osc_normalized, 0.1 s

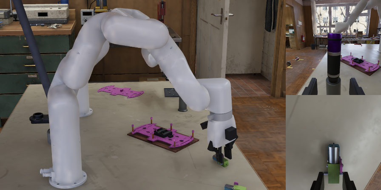R 605 -282 49, 13 9 -99, 88 44 16, 30. L 554 404 145, 11 -99 0, -99 -11 -1, 52. Camera 208 -1636 709, 8 95 -30, 100 -8 0

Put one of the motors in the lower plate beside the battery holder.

[0.001, -0.004, -0.014, 0.000, 0.000, 0.000, 0.32, 0.000, 0.000, 0.000, 0.000, 0.000, 0.000, -0.16]
